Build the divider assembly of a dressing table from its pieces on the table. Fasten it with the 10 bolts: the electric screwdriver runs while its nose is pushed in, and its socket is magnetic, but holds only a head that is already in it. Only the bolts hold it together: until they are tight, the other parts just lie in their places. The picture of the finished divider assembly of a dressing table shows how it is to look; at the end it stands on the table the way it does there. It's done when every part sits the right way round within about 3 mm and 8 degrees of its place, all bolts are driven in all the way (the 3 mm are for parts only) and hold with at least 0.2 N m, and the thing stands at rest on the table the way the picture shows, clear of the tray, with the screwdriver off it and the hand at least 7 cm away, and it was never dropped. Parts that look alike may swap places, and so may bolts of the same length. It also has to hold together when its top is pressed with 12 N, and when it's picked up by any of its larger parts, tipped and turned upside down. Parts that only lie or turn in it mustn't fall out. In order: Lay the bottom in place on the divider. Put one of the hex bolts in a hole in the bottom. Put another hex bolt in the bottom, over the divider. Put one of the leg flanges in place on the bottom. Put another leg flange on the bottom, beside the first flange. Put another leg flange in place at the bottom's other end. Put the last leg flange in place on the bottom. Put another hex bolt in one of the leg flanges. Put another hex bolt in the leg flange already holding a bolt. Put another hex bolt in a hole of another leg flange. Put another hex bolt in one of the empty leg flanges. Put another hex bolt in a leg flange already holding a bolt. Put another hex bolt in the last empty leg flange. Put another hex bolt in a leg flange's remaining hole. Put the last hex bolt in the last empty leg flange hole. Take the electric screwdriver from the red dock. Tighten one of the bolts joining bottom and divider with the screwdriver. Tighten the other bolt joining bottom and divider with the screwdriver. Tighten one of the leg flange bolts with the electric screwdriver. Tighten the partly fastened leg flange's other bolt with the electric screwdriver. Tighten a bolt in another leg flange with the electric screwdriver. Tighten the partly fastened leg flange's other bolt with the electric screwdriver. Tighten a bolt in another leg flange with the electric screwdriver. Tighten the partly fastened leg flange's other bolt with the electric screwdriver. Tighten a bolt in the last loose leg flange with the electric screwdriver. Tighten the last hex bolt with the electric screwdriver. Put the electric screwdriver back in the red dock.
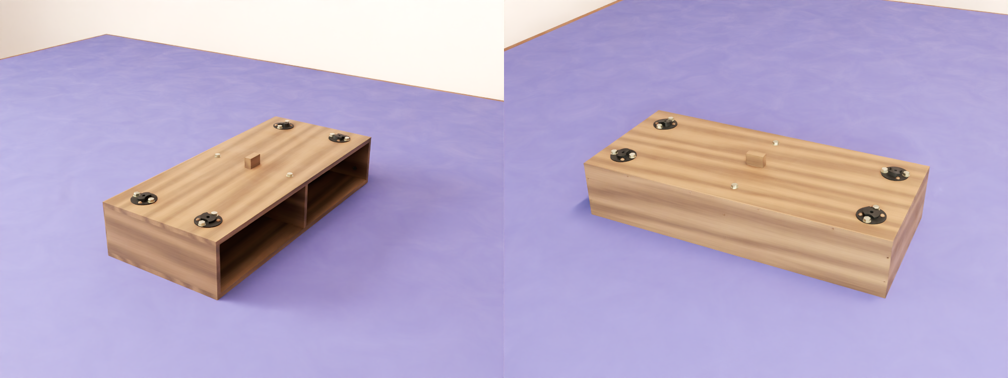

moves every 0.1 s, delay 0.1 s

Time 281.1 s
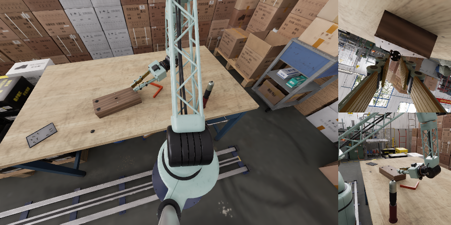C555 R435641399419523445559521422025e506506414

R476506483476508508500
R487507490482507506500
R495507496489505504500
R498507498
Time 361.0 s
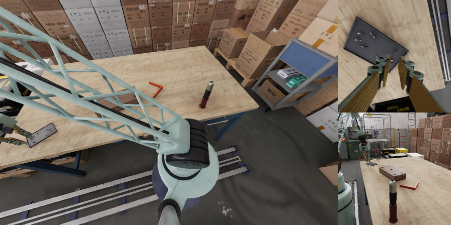C555 R292653306472596509472501404021e395486291

R501509500500502500500
R501510500
R501509500500501500500
R500507500
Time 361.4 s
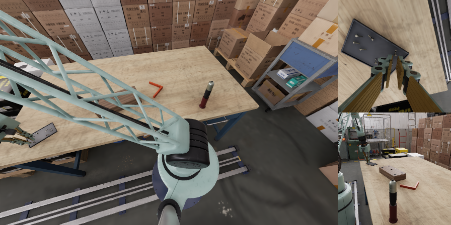C555 R292657306472596509470501405011e394488291

R500506500
R500504500
R500503500
R499502500
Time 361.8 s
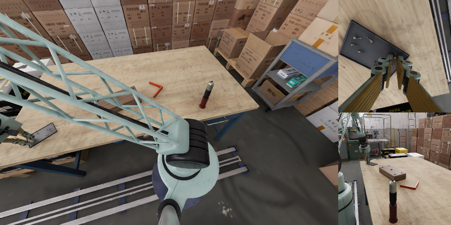C555 R292659306472596509470500405011e393489291

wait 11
R500502500500500500494
R500502500500500500494
R500502500500500500494
R499502500500500500494
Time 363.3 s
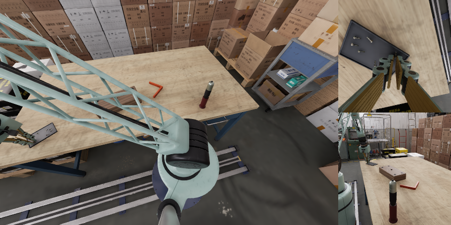C555 R292659306473596509470501405006e393489291

hold
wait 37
R501500500
R501493500500502500500
R504484501500505499500
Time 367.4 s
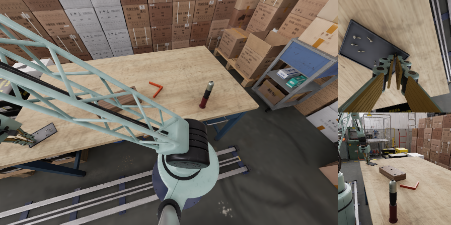C555 R292659306473596509470501405006e393489291

R513476507500514496500
R522473514501523492500
R532475520502529490500
R540480524505532488500
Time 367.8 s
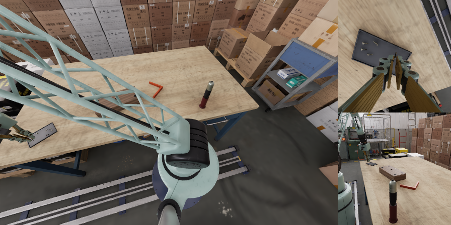C555 R297650309479597513452501412006e397484290

R545485527508533488500
R547488528510532487500
R547492529513532487500
R547494528515531487500
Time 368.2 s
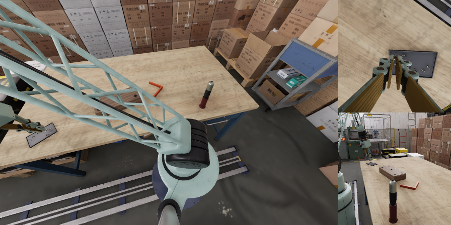C555 R315643320501597525419515443006e401481291

R546495528518530488500
R546496529521530489500
R547497529524529489500
R548498527526527489500
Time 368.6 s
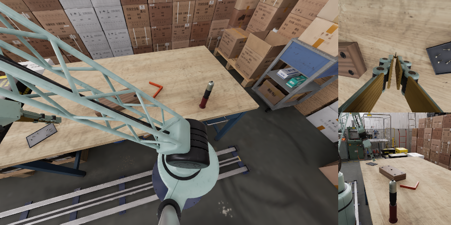C555 R334641332527588539407534488006e397485291

R547499527528525489500
R546498526530523489500
R543499525532521489500
R540499523534519490500
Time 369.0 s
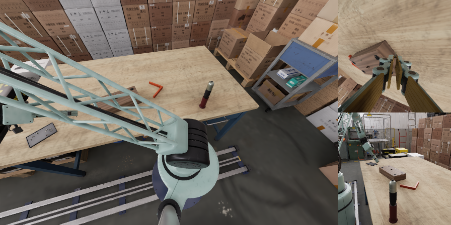C555 R354640344553567552415540536006e388495292

R538501523535516490500
R537502521536512489500
R531504518534508490500
R523505513531505491500
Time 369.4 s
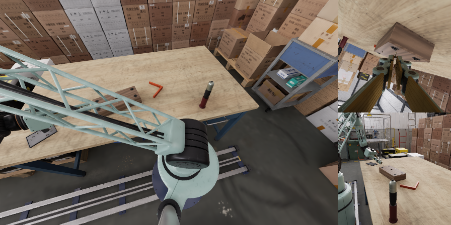C555 R370640353573533560432522570006e375514295

R515505508525503493500
R508506505518501495500
R504507502510500497500
R502507501504499499500
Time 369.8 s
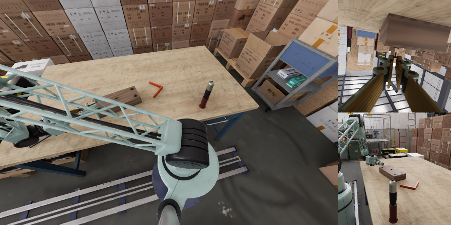C555 R377641357578506563437502578006e365533297

R501505500
hold
hold
hold
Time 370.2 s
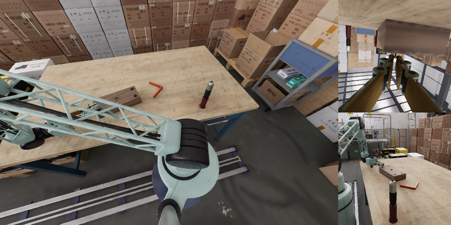C555 R378644357577501564436499577006e364537297

hold
hold
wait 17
R500501499
R501502497
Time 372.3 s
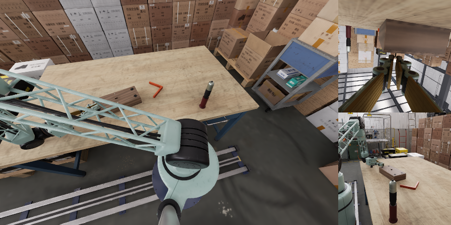C555 R378644357577501564436499577006e364537297

R501502497
R501502499
R500502500
R500502500
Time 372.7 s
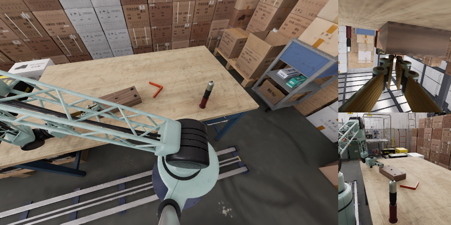C555 R378645356577501564436499577006e363537297

hold
R500501500
R500502500
R500503500
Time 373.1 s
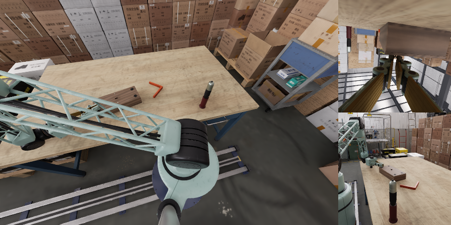C555 R378645356577501564436499577006e363538297

R500500500
hold
hold
hold
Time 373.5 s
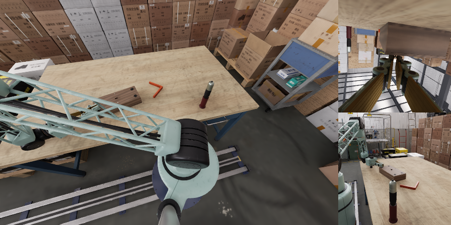C555 R378645356577501564436499577006e363537297

hold
hold
hold
hold
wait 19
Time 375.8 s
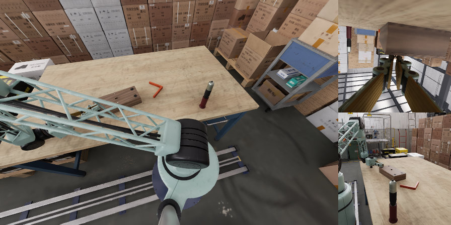C555 R378645356577501564436499577006e363537297

hold
hold
R500501500
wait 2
R501501500
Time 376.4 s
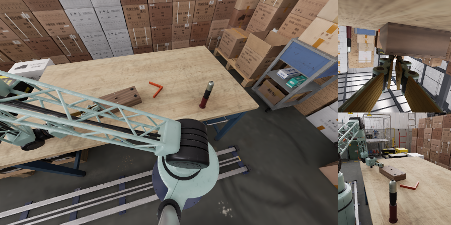C555 R378645356577501564436499577006e363538297

hold
R501502500
R500503500
hold
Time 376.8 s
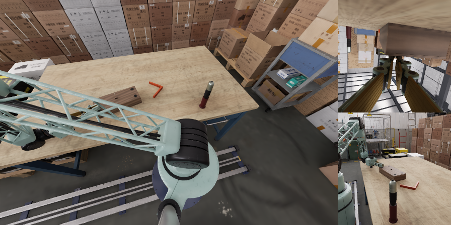C555 R378645356577501564436499577006e363538297

R499501500
hold
hold
hold
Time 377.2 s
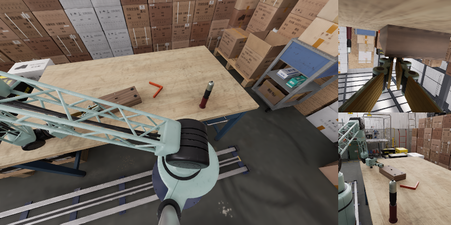C555 R378646356577501564436499577006e363538297

hold
hold
hold
R500500500500500500514
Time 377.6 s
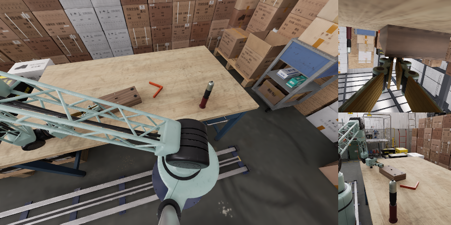C555 R378646356577501564436499577006e363538297

R500500500500500500505
hold
hold
hold
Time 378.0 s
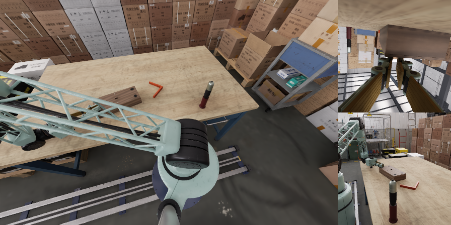C555 R378646356577501564436499577011e363538297

hold
hold
hold
hold
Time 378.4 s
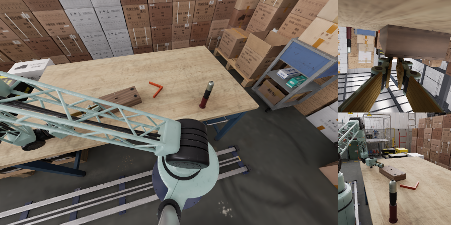C555 R378646356577501564436499577011e363538297

hold
hold
hold
hold
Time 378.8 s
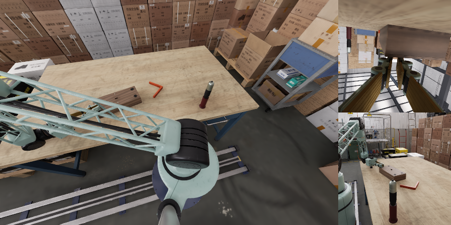C555 R378646356577501564436499577011e363538297

hold
hold
hold
hold
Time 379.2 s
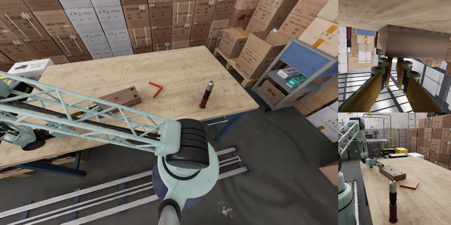C555 R378646356577501564436499577011e363538297

hold
hold
hold
hold
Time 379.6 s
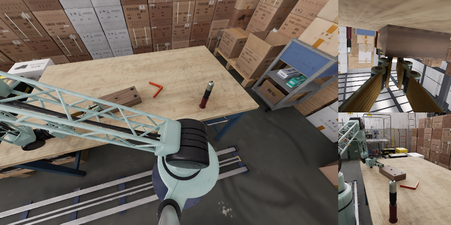C555 R378646356577501564436499577011e363538297

hold
hold
hold
hold
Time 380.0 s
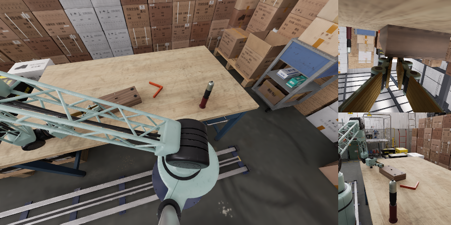C555 R378646356577501564436499577011e363538297

hold
hold
hold
hold
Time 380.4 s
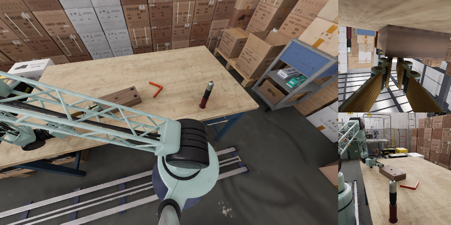C555 R378646356577501564436499577011e363538297

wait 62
R501494499
R501486499500500500511
R495483497498502507500
R486487493496505517500
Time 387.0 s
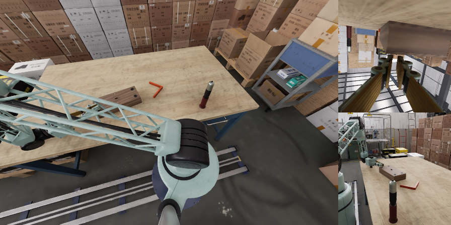C555 R378643356577501564436499577011e364536296

R474490485494508525500
R463495479492508530500
R456498476491507531500
R453499475491507531500
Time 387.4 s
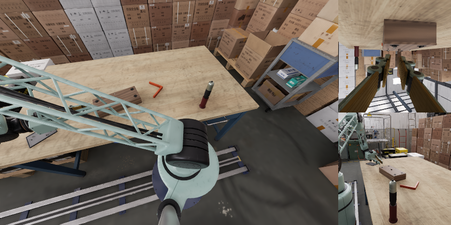C555 R371639352578525557444488582022e372519295

R451500475491507528500
R451500476491506526500
R451502476491506525500
R451503475491507524500
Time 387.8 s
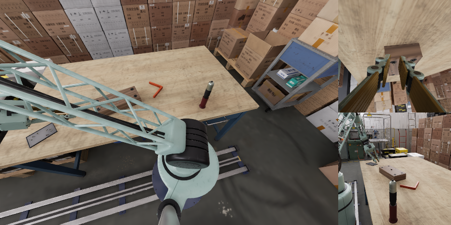C555 R349639340564563544461477589022e380505294

R451505474491507523500
R452505474491507522500
R453506474491507522500
R452507475491508521500
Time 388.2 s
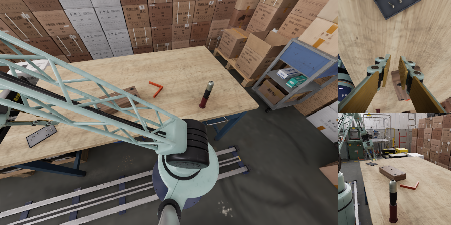C555 R328640329545584531478477595022e384499293

R452508475490509520500
R451510475490509520500
R455513477490509519500
R458515478490510518500
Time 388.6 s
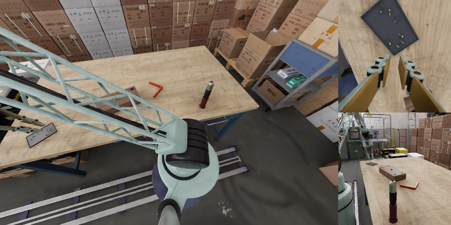C555 R309643319524596517495484599022e385498294

R464518482491510515500
R471520485492509513500
R482518490494507510500
R492515495495505506500
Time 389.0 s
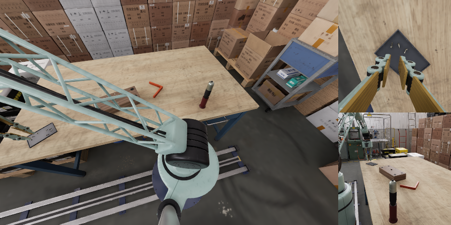C555 R293650311507600504511495599022e384500295

R497509498497503504500
hold
hold
hold
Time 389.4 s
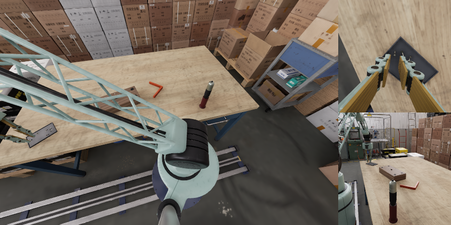C555 R291654310502600500516499599022e384501297

hold
hold
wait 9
R500502500500500500488
R499506499500499500500
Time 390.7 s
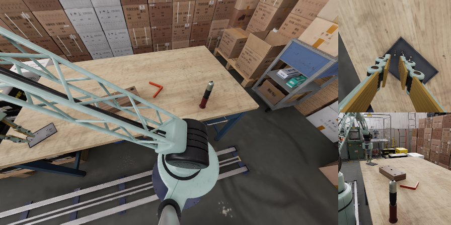C555 R291654310501600500516500599022e384501297

R499510499
R500510499500499500500
R500508499500499500500
R500506499
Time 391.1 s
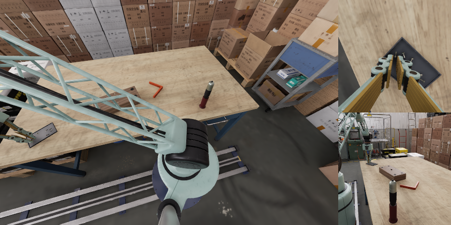C555 R291658309502600500514500599010e382503297

R500505500
R500503500
R500502500
hold
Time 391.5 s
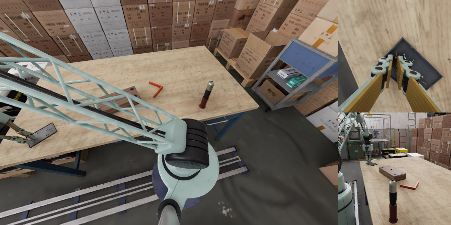C555 R291660309502600500514500599010e382504297

hold
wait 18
R500501500500500500495
R500501500500500500495
R500501500500500500495
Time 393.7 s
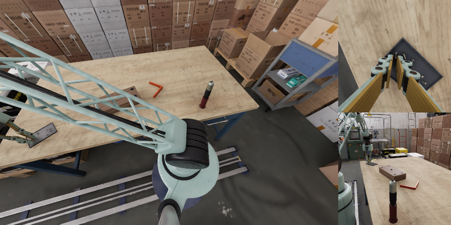C555 R291660309501600500514500599007e382504297

hold
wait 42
R500496501500499500500
R501487501501498499500
R509476505503495497500
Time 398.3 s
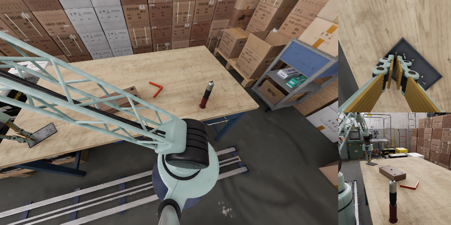C555 R291659309501600500513500599006e382503297

R520469511506490493500
R531470518508486489500
R539477522509486486500
R545484525510487484500
